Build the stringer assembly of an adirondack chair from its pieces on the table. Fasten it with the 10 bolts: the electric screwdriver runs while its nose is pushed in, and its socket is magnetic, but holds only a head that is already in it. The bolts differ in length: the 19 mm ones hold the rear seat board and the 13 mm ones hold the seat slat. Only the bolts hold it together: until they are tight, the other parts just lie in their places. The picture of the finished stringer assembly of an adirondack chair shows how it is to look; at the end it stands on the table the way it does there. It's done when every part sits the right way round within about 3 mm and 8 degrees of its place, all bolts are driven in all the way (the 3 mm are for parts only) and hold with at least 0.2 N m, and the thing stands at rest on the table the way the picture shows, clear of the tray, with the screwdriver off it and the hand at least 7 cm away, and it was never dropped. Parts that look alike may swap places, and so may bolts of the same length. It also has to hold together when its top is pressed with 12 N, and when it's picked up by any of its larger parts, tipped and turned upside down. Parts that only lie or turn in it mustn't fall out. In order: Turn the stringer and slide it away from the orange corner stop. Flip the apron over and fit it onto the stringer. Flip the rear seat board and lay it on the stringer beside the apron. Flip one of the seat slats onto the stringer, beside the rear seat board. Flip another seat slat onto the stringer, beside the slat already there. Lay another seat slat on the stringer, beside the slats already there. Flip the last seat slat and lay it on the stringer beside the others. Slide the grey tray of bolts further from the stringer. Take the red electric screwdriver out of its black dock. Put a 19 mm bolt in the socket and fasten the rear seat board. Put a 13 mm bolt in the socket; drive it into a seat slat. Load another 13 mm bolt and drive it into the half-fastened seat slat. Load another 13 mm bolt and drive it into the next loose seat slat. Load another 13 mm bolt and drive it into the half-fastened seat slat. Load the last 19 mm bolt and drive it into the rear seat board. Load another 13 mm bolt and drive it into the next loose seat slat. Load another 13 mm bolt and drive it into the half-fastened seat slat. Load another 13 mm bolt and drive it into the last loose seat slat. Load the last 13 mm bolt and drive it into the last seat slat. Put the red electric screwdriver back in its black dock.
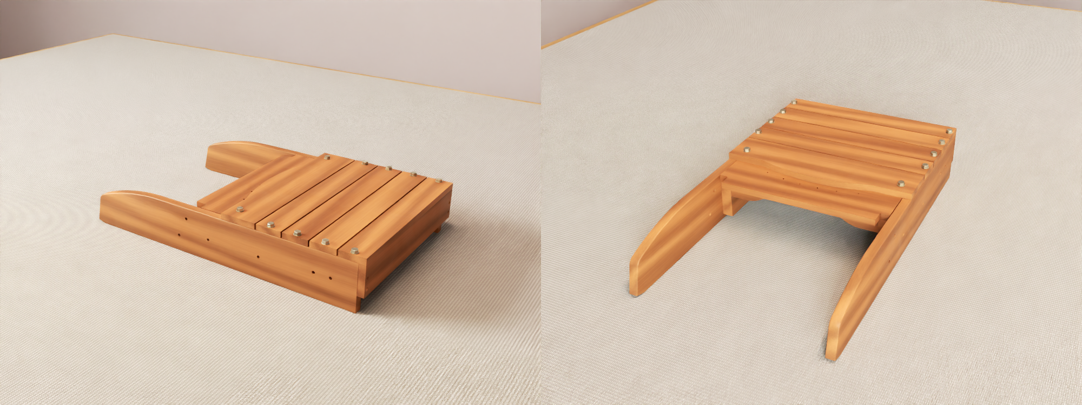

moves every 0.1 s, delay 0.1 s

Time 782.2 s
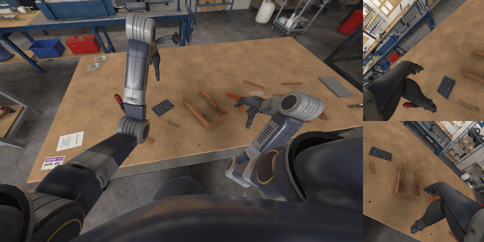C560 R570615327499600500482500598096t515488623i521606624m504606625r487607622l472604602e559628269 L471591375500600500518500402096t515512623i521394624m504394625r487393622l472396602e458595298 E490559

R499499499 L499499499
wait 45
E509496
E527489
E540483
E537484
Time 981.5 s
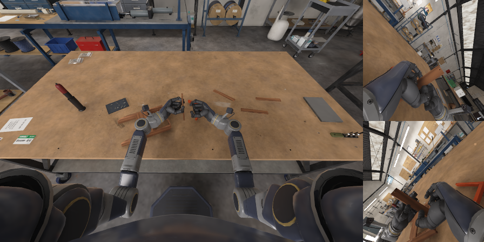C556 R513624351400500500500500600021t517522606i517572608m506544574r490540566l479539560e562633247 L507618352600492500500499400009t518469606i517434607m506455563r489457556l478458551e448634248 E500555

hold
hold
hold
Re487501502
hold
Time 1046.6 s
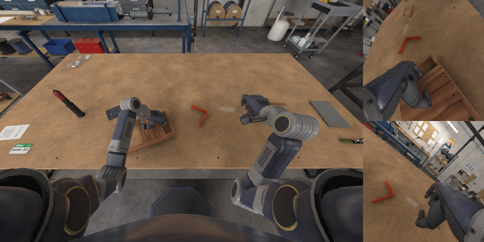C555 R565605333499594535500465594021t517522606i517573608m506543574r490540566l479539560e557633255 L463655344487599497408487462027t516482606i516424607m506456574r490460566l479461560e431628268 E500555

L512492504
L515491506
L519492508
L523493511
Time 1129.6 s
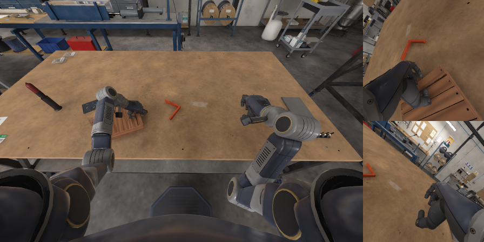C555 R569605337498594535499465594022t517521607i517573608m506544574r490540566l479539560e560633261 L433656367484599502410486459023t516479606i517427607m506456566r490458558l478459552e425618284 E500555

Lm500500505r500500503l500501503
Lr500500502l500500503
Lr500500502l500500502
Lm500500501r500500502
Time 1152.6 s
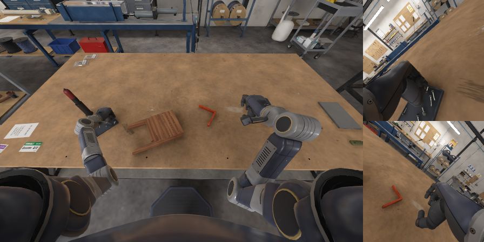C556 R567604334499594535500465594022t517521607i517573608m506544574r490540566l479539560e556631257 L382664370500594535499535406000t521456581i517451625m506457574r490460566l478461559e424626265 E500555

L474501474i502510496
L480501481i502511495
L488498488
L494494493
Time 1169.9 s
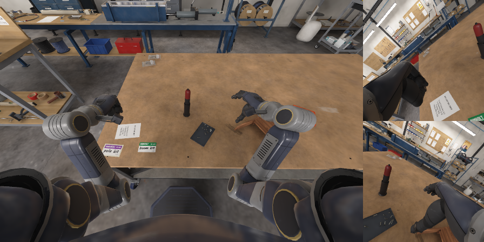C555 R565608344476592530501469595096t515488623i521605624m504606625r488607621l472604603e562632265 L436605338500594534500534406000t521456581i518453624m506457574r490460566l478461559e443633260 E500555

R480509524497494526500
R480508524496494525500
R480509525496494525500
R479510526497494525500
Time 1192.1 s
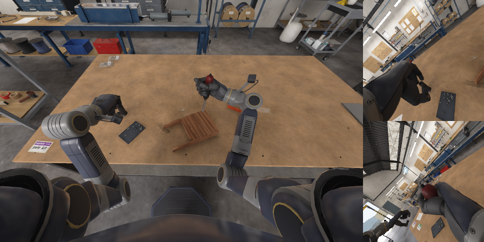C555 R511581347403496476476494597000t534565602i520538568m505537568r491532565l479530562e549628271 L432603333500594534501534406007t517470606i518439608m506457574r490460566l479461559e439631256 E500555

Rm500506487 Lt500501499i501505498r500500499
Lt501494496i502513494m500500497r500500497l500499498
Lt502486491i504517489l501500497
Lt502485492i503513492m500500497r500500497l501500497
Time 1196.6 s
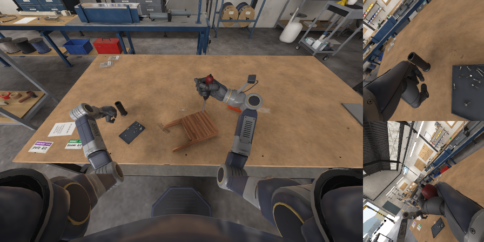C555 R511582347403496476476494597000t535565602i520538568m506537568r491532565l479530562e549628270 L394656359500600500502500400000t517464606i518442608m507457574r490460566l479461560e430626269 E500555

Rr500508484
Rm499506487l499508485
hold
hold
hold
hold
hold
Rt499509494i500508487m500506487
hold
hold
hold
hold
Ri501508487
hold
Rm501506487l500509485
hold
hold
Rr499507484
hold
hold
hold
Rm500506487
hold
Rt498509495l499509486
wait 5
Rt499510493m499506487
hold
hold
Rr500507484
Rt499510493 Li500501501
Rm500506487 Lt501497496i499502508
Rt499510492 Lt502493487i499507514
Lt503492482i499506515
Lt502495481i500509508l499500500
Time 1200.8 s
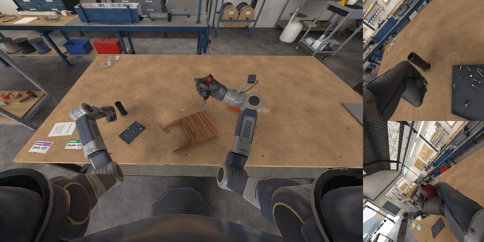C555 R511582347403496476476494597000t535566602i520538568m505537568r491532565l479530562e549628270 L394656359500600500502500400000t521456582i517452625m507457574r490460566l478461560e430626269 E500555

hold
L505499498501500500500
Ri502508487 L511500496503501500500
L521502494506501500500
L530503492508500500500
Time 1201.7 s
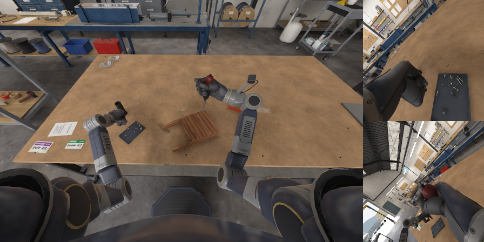C555 R511582347403496476476494597000t535565602i520538568m506537568r491532565l479530562e549628270 L412658356500599517502517401000t521456580i517452625m507457574r490460566l478461560e442632253 E500555

L537508490510501500500
L529510492508501500500
L519512495506500499500
Rm499506487 L510513498
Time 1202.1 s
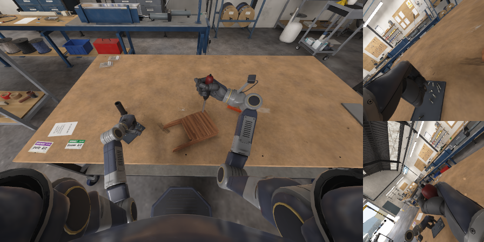C555 R511582347403496476476494597000t535565602i520538568m506537568r491532565l479530562e549628271 L427661353499595531501531405000t521456580i517452625m507457574r490460566l478461560e449633239 E500555

L504511499501500500500
L501507499
L500503499
hold
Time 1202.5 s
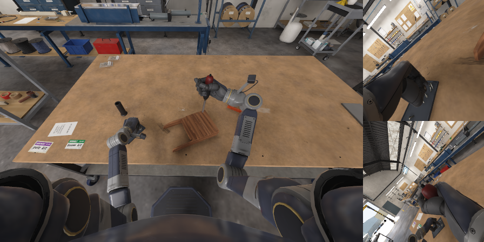C555 R511582347403496476476494597000t535565602i520538568m505537568r491532565l479530562e549628270 L430666352500594534501534406000t521456580i517452625m507457574r490460566l478461560e450633236 E500555

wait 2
Rt499509495i500508487m500506487
L500501499
L499503499
L499505498
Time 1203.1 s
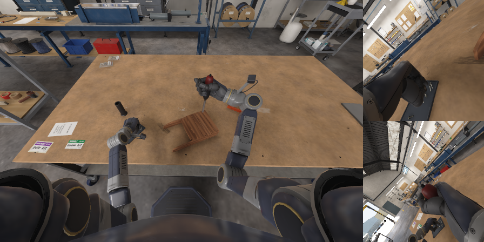C555 R511582347403496476476494597000t535565603i520538568m505537568r491532565l479530562e549628270 L430666352500594534501534406000t521456580i517452625m507457574r490460566l478461560e450633236 E500555

Ri501508487 L499507498
L500508499
L500507499
Rt498509493 L500505499
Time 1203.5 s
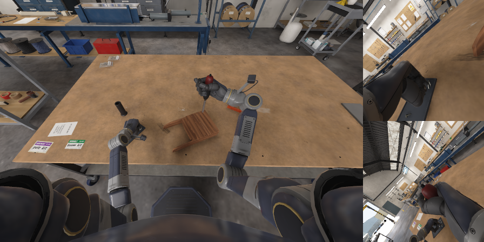C555 R511582347403496476476494597000t535565603i520538568m505537568r491532565l479530562e549628271 L430669352500594534501534406000t521456580i517452625m507457574r490460566l478461560e450633235 E500555

Rm501506487 L500503498
L499504495
Rt499509493 L499504492
L497504489
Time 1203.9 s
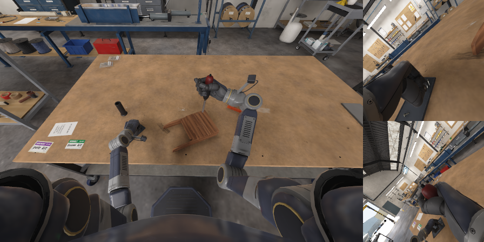C555 R511582347403496476476494597000t535565602i520538568m506537568r491532565l479530562e549628271 L430670352500594535501535406000t521456580i517451625m507457574r490460566l478461560e450633235 E500555

L496503487i500502499
Rr499507483 L494503486
L493503487i500502499
Rt498509495m500506487 L492500488i500499500
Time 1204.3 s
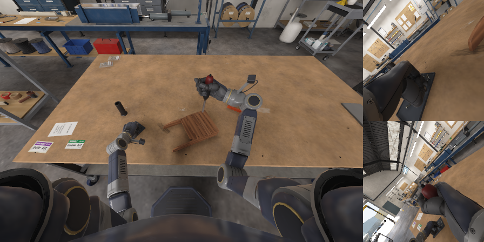C555 R511582347403496476476494597000t535566601i520538568m506537568r491532565l479530562e549628271 L428671347500594534501534406000t521456580i517452624m507457574r490460566l478461560e452633232 E500555

L491500489i500499501
L490500490i500498501
L489500492
L489500493i500501500
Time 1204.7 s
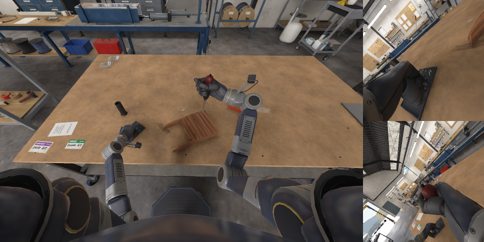C555 R511582347403496476476494597000t535565603i520538568m506537568r491532565l479530562e549628271 L424671343500594534501534406000t521456580i517450625m507457574r490460566l478461560e454632229 E500555

L488500494i500504499
Rt499509493 L487499494
L488500494i500504499
Rm499506487 L490499495
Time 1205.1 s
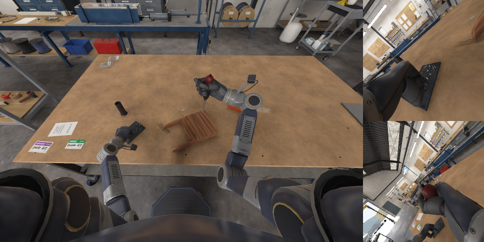C555 R511582347403496476476494597000t535565603i520538568m506537568r491532565l479530562e549628271 L419671340500594534501534406000t521456580i517452625m507457574r490460566l478461560e454632230 E500555

L492498496
L495493498
L498487499i500499500
L500481499
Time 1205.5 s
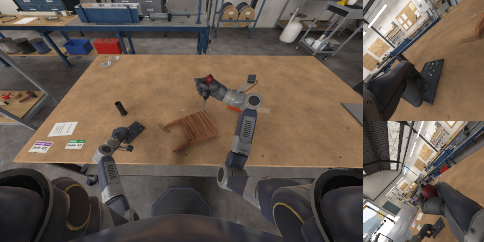C555 R511582347403496476476494597000t535565602i520538568m505537568r491532565l479530562e549628271 L416670339500594534501534406000t521456580i518455624m507457574r490460566l478461560e454632231 E500555

Rm500506487 L500477499
L500477499i499496501
Ri502508487 L500482499
Rr500508484 L501489499
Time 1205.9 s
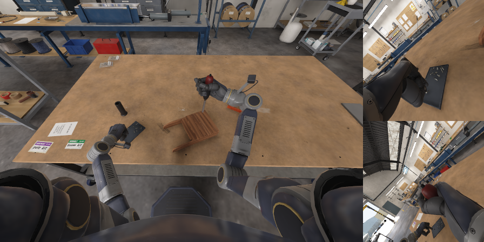C555 R511582347403496476476494597000t535565602i520538568m505537568r491532565l479530562e549628271 L416661338500594534501534406000t521457580i518455623m507457574r490460566l478461560e454632231 E500555

Li500498501
Ri501508487
Rt498508495m500506487 L500500499
Li500498500
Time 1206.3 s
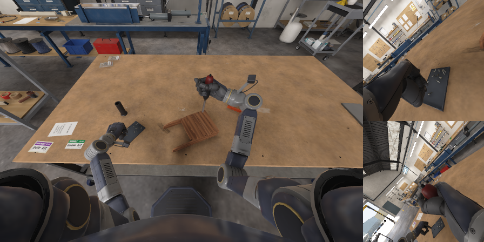C555 R511582347403496476476494597000t535565602i520538568m505537568r491532565l479530562e549628271 L416659338500594534501534406000t521456580i518454624m507457574r490460566l478461560e454633232 E500555

hold
hold
Li499498501
Li499498501
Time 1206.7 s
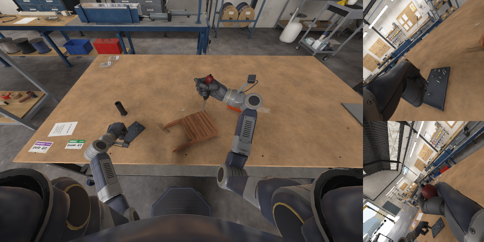C555 R511582347403496476476494597000t535565602i520538568m505537568r491532565l479530562e549628271 L416659338500594534501534406000t521456580i518454624m507457574r490460566l478461560e454633232 E500555

hold
Rm501506487
hold
hold
hold
hold
Rm500506487
hold
hold
Ri500508487
hold
Rr499507484
Rm500506487
hold
hold
hold
Ri501508487
hold
hold
hold
Rm499506487
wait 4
Rm500506487
hold
Ri502508488
hold
hold
L502500501
Rm501506487 L504501503
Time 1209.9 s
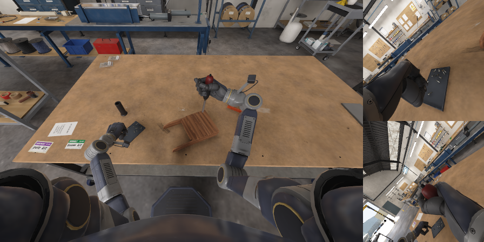C555 R511582347403496476476494597000t535565602i520538568m505537568r491532565l479530562e549628271 L416659338500594534501534406000t521456580i517453624m507457574r490460566l478461560e454633232 E500555

L509502507
L513503512
Ri501508487 L516505515
Rr500507484 L520506518
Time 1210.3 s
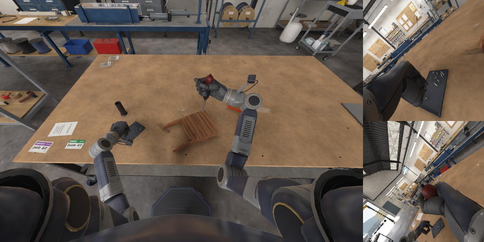C555 R511582347403496476476494597000t535565602i520538568m506537568r491532565l479530562e549628271 L419660342500594534501534406000t521456580i517453624m507457574r490460566l478461560e453633232 E500555

L520507517
Rt499508495m500506487 L517508516
L513508512
L508509507
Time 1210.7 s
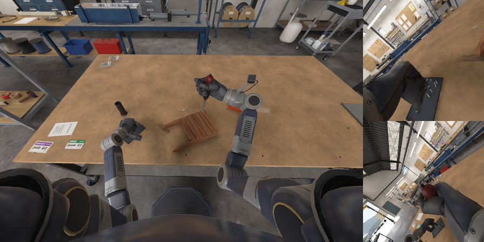C555 R511582347403496476476494597000t535565602i520538568m506537568r491532565l479530562e549628271 L427663350500594534501534406000t521456580i517453624m507457574r490460566l478461560e451633235 E500555

L504507503
L501505500
L500503499
hold
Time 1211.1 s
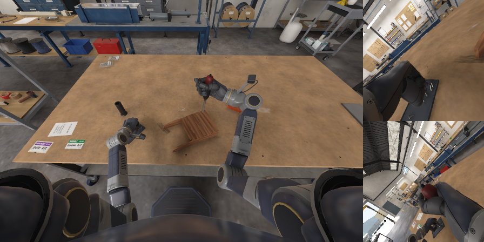C555 R511582347403496476476494597000t535565602i520538568m506537568r491532565l479530562e549628270 L429667352500594534501534406000t521456580i517453624m507457574r490460566l478461560e450633236 E500555

Rt499509494
Ri500508487m499506487
hold
hold
hold
hold
Ri501508487
Rt498509494m500506487
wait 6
Rm501506487
Rl499508485
hold
hold
hold
hold
Rm500506487
hold
Ri502508487
Rl499509486
Rr499507483
hold
Ri501508487
Rt499509493l500509486
hold
Rm499506487
hold
hold
Rl499509486
hold
Rt498508495
Rm500506487
hold
Ri501508487 L500500499
L500501499
L501503499
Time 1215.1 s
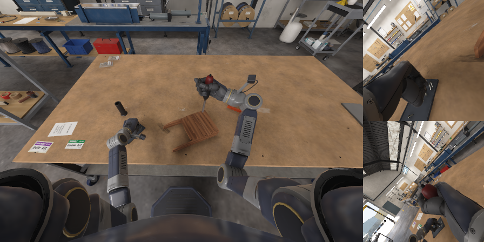C555 R511582347403496476476494597000t535565602i520538568m505537568r491532565l479530562e549628270 L429667352500594534501534406000t521456580i517453624m507457574r490460566l478461560e450633236 E500555

L501505499
L501506499
Rm501506487 L500505499
Rr500508484 L500504499
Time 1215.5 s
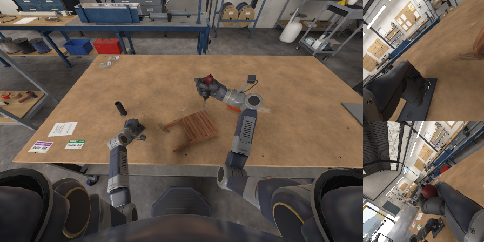C555 R511582347403496476476494597000t535565602i520538568m505537568r491532565l479530562e549628271 L430670352500594534501534406000t521456580i517453624m507457574r490460566l478461560e450633236 E500555

L500503499
L500504499
L500505499i500498501
hold
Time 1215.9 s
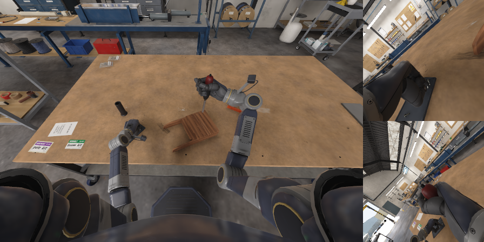C555 R511582347403496476476494597000t535565602i520538568m506537568r491532565l479530562e549628271 L429670352500594535501535406000t521456580i517454624m507457574r490460566l478461560e450633236 E500555

hold
Rm500506487
Rt498508495
Li499497501
hold
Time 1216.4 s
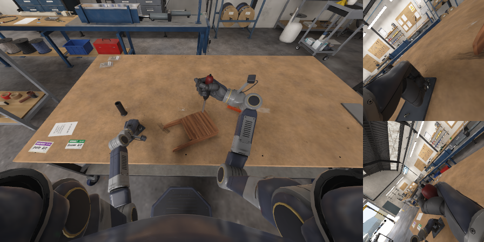C555 R511582347403496476476494597000t535565602i520538568m506537568r491532565l479530562e549628271 L429670353500594535501535406000t521456580i518453624m507457574r490460566l478461560e450633236 E500555

hold
Ri500508487
hold
Rt499508495m499506487
hold
Ri501508487
Li499500500
Li500501500
hold
Rm500506487
hold
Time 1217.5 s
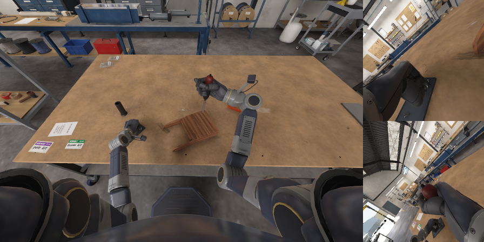C555 R511582347403496476476494597000t535565602i520538568m505537568r491532565l479530562e549628271 L429670353500594535501535406000t521456580i517451625m507457574r490460566l478461560e450633236 E500555

hold
hold
Rr499507484
Li500501500
hold
Rm501506487
Ri502508487 Li500501500
Li500501500
hold
Rt498509494i501508487
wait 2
Rm500506487
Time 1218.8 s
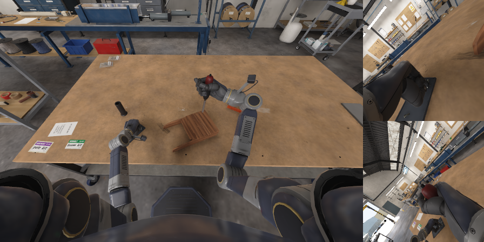C555 R511582347403496476476494597000t535565602i520538568m506537568r491532565l479530562e549628271 L429670353500594535501535406000t521456580i517453624m507457574r490460566l478461560e450633236 E500555

hold
Li500499500
hold
hold
Li500499500
hold
hold
Rm499506487
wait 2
L500504497
L500504496
L499504495i499498501
Rm500506487 L499504494
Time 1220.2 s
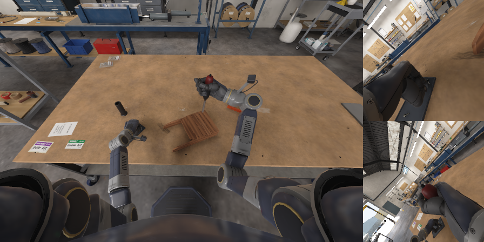C555 R511582347403496476476494597000t535565602i520538568m505537568r491532565l479530562e549628271 L430671352500594535501535406000t521457580i518454624m507457574r490460566l478461560e450633236 E500555

Rt499509493r500507484 L499504493i499496501
L499504492
L499504493i499497500
L500503494i499496501
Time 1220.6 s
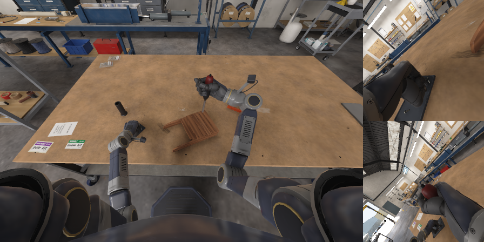C555 R511582347403496476476494597000t535566602i520538568m505537568r491532565l479530562e549628271 L429671350500594535501535406000t521456580i517452624m507457574r490460566l478461560e451633234 E500555

L500503495
hold
Rt498508495 Li499497501
Rm501506487
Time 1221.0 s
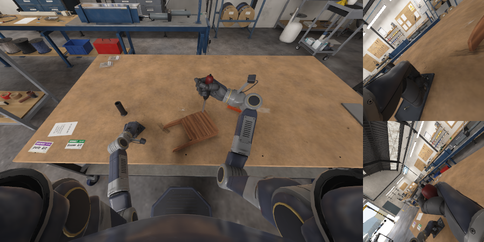C555 R511582347403496476476494597000t535566601i520538568m505537568r491532565l479530562e549628271 L429671349500594534501534406000t521456580i517452624m507457574r490460566l478461560e451633233 E500555

L500501498
Ri500508487 Li499499500
hold
hold
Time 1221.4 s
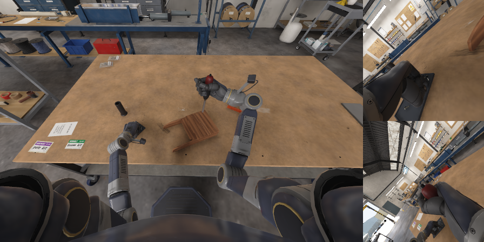C555 R511582347403496476476494597000t535565602i520538568m506537568r491532565l479530562e549628271 L429671349500594534501534406000t521456580i517450625m507457574r490460566l478461560e451633233 E500555

Ri501508487
Rm500506487
Li500501499
hold
Rt499508495
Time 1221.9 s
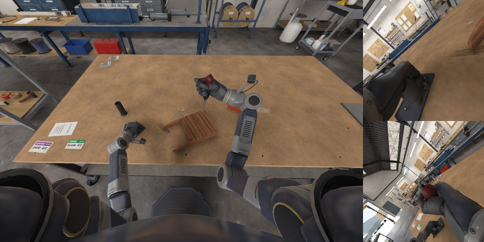C555 R511582347403496476476494597000t535565602i520538568m506537568r491532565l479530562e549628271 L429671349500594534501534406000t521456580i517450625m507457574r490460566l478461560e451633233 E500555

Li500502500
Li500503500
hold
Li500503499
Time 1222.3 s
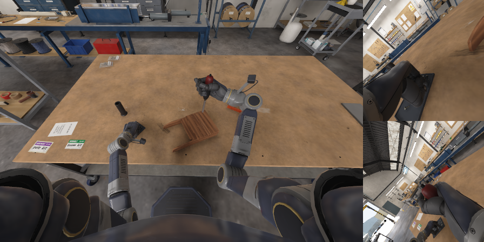C555 R511582347403496476476494597000t535565602i520538568m506537568r491532565l479530562e549628271 L429671349500594534501534406000t521456580i517451625m507457574r490460566l478461560e451633232 E500555

hold
Rm499506487
Li500503499
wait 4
Rm500506487
hold
hold
Ri502508487
hold
hold
Ri501508487
Rm501506487
hold
hold
hold
Rr499507484
hold
Rm500506487
hold
Rl500509487
L500500498
L500498498
L500495499i500502499
Rl499509486 L498489500
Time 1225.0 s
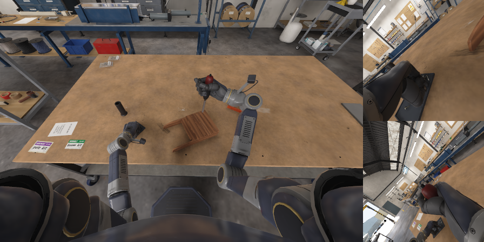C555 R511582347403496476476494597000t535565602i520538568m506537568r491532565l479531563e549628271 L429671348500594534501534406000t521456580i517454624m507457574r490460566l478461560e452633232 E500555

Rm499506487 L494485501499500500500i500498501
L486484504496500500500
L477484508493500500500
L467485512491500500500
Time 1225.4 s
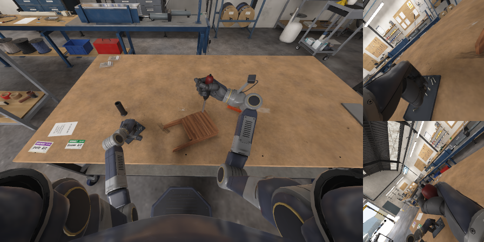C555 R511582347403496476476494597000t535565602i520538568m505537568r491532565l479531562e549628271 L425665350500595530501530405000t521456580i517452625m507457574r490460566l478461560e450633236 E500555

L461486514489500500500
L458486514488500500500
Rm500506487 L459487514488500500500
L462488513489499500500
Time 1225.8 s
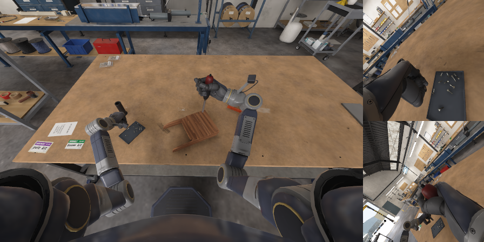C555 R511582347403496476476494597000t535565602i520538568m505537568r491532565l479531562e549628270 L408660355500599514501514401000t521456580i518452625m507457574r490460566l478461560e442632253 E500555

L468489511490499500500
Ri500508487 L478491508493500500500
L487494505496500501500
L495497501
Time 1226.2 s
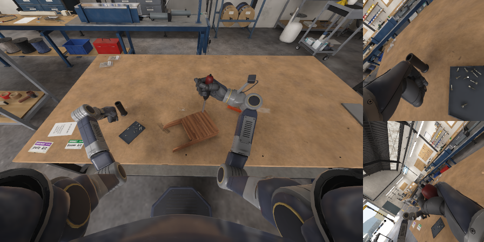C555 R511582347403496476476494597000t535565602i520538568m505537568r491532565l479531562e549628270 L395656359501600501502501400000t521456580i518452625m507457574r490460566l478461560e433626269 E500555

Ri501508487
L501499499
Rm501506487
Rr500508484
Rt498508494
hold
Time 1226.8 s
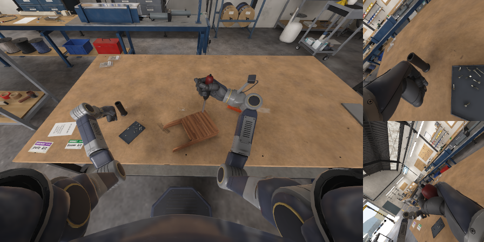C555 R511582347403496476476494597000t535565602i520538568m506537568r491532565l479530562e549628270 L395656359500600500502500400000t521456580i518452625m507457574r490460566l478461560e432625270 E500555

Rl499508486
hold
hold
Rm500506487
hold
Rt499508495
hold
hold
Ri502508487
hold
Rt498508495
Ri501508487
Rm499506487
hold
Rl500509485
Rt499508495
hold
hold
Rm500506487
hold
hold
Rl499509486
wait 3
Rr499507483
hold
Rm501506487
hold
Rr499508484
Rt498508494
hold
Rr499508485 L505500498502500500500
Rm500506487 L512500496503500500500
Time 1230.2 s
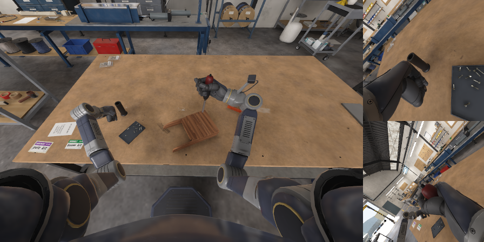C555 R511582347403496476476494597000t535565602i520538568m506537568r491531564l479530562e549628270 L395656359500600500502500400000t521456580i518452625m507457574r490460566l478461560e432625270 E500555

L522501493506500500500
L531503492509500500500
Rr500508486 L538504490511500500500
L543505490512501500500
